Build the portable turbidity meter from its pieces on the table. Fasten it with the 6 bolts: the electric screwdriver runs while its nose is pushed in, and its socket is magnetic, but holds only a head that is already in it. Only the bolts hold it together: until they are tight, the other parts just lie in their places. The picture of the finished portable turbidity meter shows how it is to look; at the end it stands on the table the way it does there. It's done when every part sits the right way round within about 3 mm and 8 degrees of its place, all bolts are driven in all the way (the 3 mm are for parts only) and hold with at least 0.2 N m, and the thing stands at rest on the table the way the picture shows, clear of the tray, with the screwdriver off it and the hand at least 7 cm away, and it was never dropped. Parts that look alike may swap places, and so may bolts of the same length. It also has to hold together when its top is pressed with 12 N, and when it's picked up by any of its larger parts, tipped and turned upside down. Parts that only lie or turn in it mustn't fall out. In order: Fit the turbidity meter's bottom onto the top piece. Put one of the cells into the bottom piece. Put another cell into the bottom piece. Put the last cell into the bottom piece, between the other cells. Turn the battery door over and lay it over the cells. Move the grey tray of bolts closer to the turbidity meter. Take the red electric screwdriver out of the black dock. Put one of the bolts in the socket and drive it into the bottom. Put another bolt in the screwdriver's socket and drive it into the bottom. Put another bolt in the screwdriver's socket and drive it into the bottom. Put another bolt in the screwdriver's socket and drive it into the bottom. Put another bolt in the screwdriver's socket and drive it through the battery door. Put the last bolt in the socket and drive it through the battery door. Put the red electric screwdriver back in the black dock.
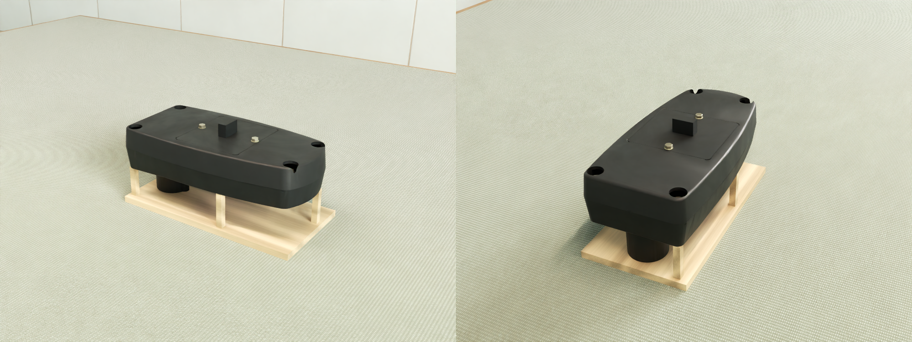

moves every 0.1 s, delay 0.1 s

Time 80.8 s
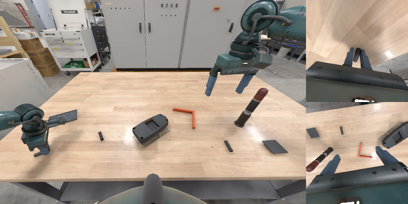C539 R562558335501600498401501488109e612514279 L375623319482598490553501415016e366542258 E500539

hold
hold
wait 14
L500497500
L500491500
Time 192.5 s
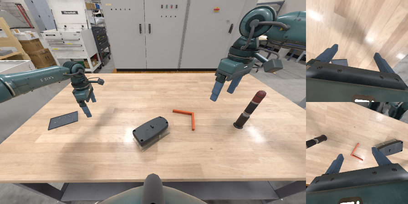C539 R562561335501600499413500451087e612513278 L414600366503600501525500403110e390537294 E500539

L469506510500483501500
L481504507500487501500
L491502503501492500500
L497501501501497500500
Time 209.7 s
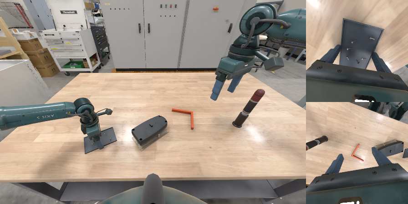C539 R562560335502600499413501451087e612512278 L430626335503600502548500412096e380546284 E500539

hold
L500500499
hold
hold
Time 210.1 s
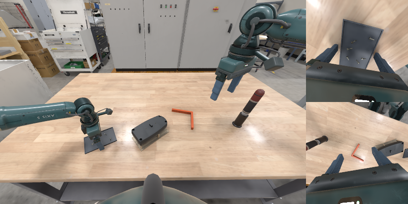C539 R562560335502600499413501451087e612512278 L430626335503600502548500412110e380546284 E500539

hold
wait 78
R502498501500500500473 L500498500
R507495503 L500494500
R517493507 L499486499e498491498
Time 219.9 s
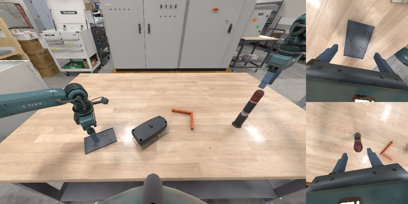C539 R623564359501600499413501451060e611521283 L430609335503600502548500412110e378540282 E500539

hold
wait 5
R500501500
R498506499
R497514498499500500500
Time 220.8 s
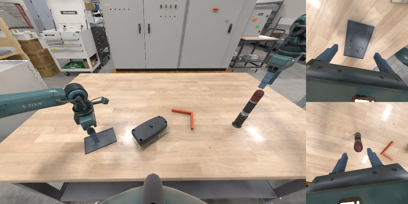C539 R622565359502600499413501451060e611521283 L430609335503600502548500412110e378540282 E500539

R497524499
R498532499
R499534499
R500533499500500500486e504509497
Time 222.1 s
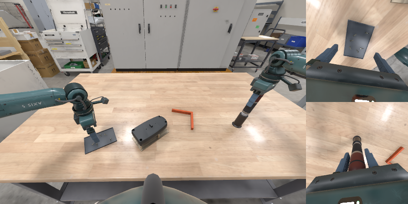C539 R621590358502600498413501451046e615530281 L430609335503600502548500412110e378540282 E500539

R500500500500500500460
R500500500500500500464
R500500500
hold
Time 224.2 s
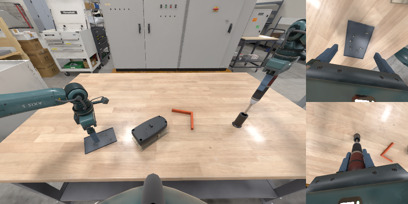C539 R621566358502600498413500451034e612521283 L430609335503600502548500412110e378540282 E500539

R499486500
R500494500
hold
hold
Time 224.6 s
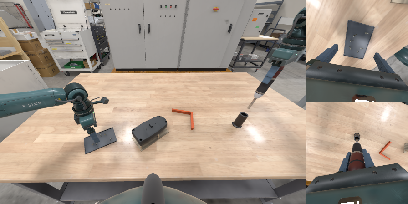C539 R621559358502600498413500451034e610518284 L430609335503600502548500412110e378540282 E500539

hold
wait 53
R498498499500499500500 L500500500500499500460
R494497498501494500500 L500499500500495500460
R486495495501488500500 L501498499500488500460
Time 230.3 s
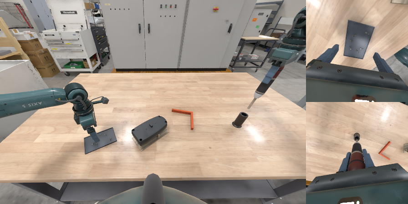C539 R621559358502600498414500449034e610518283 L430609335503600502550500413101e378540282 E500539

R474493489500480500500 L502497497500477500460
R463493485500475500500e508495486 L503496495500469500460e500496499
R457494483500475500500 L504495494500465500460
R454495482499477500500 L506494494500462500460
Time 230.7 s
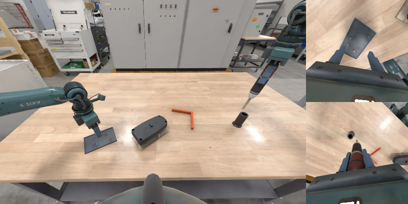C539 R607556353503600500433502425034e613516279 L431607333502600502578500437065e378538282 E500539

R454495483499478500500 L506495494500461500460
R454495483500479500500 L506497494500461501460
R453496483500480501500 L505498494500461501467
R453497483500480501500e496494502 L505499495500462500500e500498500
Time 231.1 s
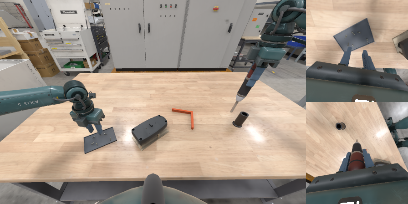C539 R587554346503600501461502408034e615516276 L433605330499600503600501491029e378538282 E500539

R454498484499480500500 L504502495500463500500
R456497484500481500500 L503504496500468500500
R455497483500481501500 L502505498500478500500
R454497483500481501500 L501504499500487500500
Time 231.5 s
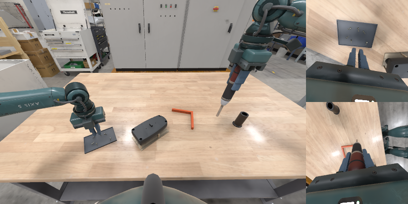C539 R566554339503600501490502401034e612513278 L434606327498600502592501540009e378538282 E500539

R454497483500481500500e485490512 L500502499500494500500
R455497483500481500500
R455497483500481500500
R455498483499481500500 L500500500
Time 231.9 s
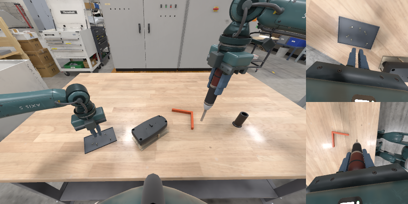C539 R546553331502600502519502402034e606510283 L434607327498600502588501548009e378538282 E500539

R454498483500481500500e476490515
R455498483500481500500
R456498483500481500500
R456499483500481501500
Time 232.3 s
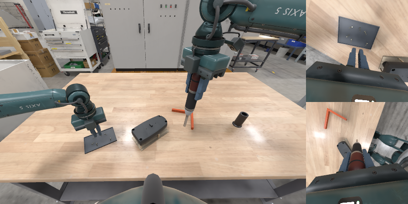C539 R526553323502600502547501411034e596506290 L434607327498600502588501547009e378538282 E500539

R455499483500481501500e469493514
R455498483500481500500
R455498483500480500500
R455499483500479500500
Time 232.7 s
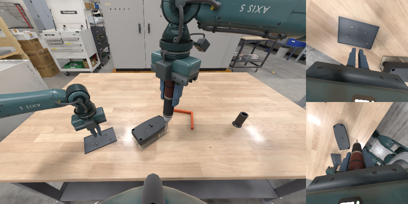C539 R506553315501600503570501429034e582504297 L434607327498600502588501547009e378538282 E500539

R454500483500478501500e460497509
R453501483500476501500
R455502484500475500500
R462503486500476500500
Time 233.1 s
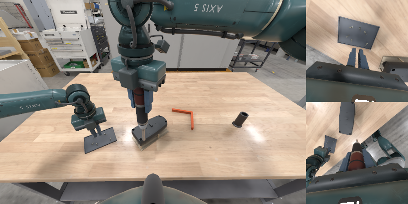C539 R485553307500600502590501457034e565503301 L434607327498600502588501547009e378538282 E500539

R474503491500480501500
R486502495500487501500
R495500498500494500500
hold
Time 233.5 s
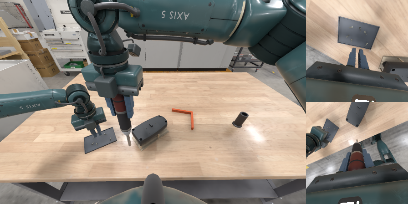C539 R475555303499600502598502482034e553505303 L434607327498600502588501547009e378538282 E500539

hold
hold
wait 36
L499500500500503500500
L498501501500507500500
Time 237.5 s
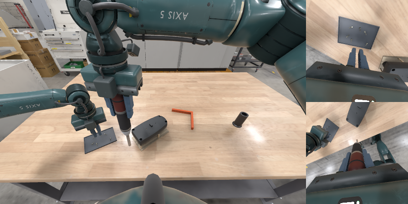C539 R476555303499600502598501482034e552505303 L434607327498600502588501547009e378538282 E500539

L494502502500514500500
L489503504500522500500
L485505505501528500500
L481508506501532500500
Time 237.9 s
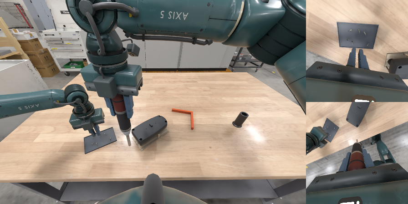C539 R476555303499600502598501482034e552505303 L432608328498600503596501528009e377539281 E500539

L480511506500534500500e495501493
L480513506500535499500
L482518505500533500500
L485523505500529500500
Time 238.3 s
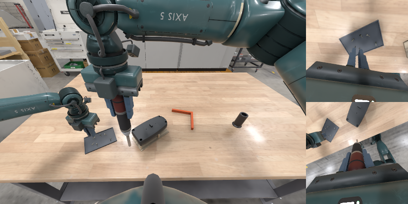C539 R475555303499600502598501482034e552505303 L423613332501600504598500478009e375540278 E500539

L490521503500522500500
L495514501500513500500
L498508500500506500500
hold
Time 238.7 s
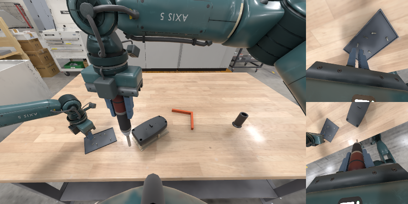C539 R476556303499600502598501482034e552506303 L419621334502600503585500448009e375543277 E500539

hold
hold
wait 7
L501501501
L501503502501500500500
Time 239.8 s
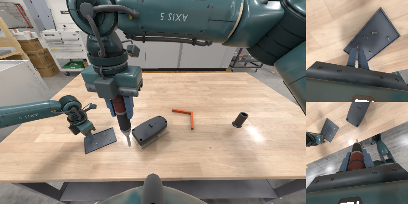C539 R476555303499600502598501482034e552505303 L419622334502600503584500446009e375544277 E500539

L502504502
L501505501
L501506501
L501506501
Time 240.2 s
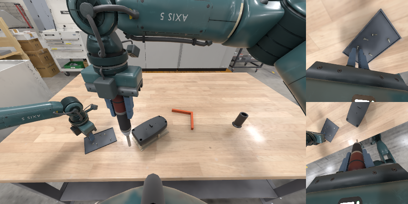C539 R476555303499600502598501482034e552505303 L419624335502600504584501446009e375544278 E500539

L500505501
L500505500
L500505500
L500500500
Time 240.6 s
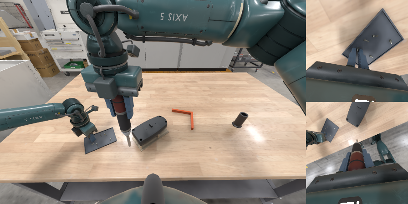C539 R476555303499600502598501482034e552506303 L420626335502600504584501446009e376545279 E500539

hold
hold
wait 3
L500500500500500500491
hold
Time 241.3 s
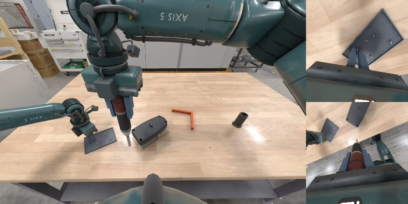C539 R476555303499600502598501482034e552506303 L420626335502600504584501446009e376545279 E500539

hold
hold
hold
hold
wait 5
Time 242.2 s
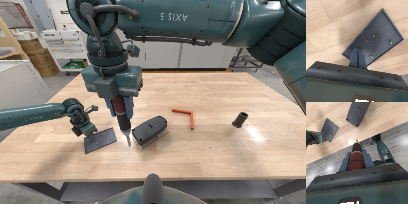C539 R476555303499600502598501482034e552505303 L420626335502600504584501446002e376545279 E500539

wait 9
L501499500500500500509
L501494499
L503488498500501499500
L511482494498505495500
L520477489497509491500
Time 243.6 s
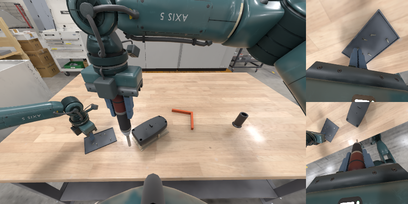C539 R476555303499600502598501482034e552505303 L421623334503600503584499445002e375544278 E500539

L529474484496513486500
L536474480495516482500
L540477477496517479500
L542481474497518477500
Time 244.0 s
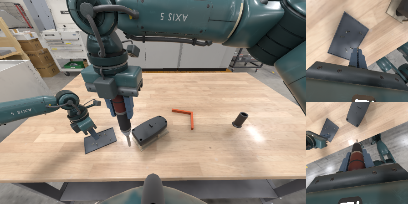C539 R476555303499600502598501482034e552506303 L434612327525597494568478430003e374543276 E500539

L544484472499518474500
L545484473501518472500
L544485474504517469500
L542486476507515466500e496511489
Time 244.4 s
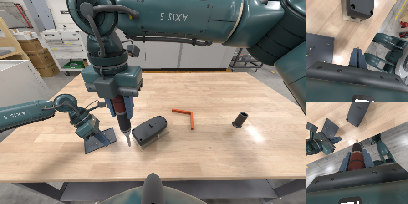C539 R476555303499600502598501482034e552506303 L454605315557580482533458416003e372546272 E500539

L537486480510511465500
L533486484513508465500
L528488489516503465500
L523491493518499467500
